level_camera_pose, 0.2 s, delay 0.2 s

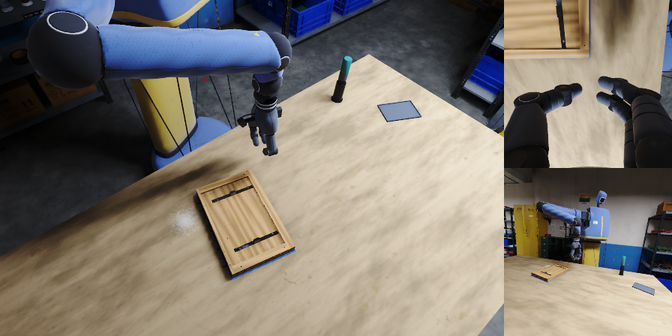R 43 824 698, 0 100 0, -35 0 94, 25, tips 0 -21 169, 15 26 174, -15 26 174. Base. Camera 954, 0 80 60, 100 -1 0
R511706424500600500465500594025t500500500i500500500m500500500 B500500500

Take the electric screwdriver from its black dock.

R525701442500600500463500593018t500504495i500497496m500497496
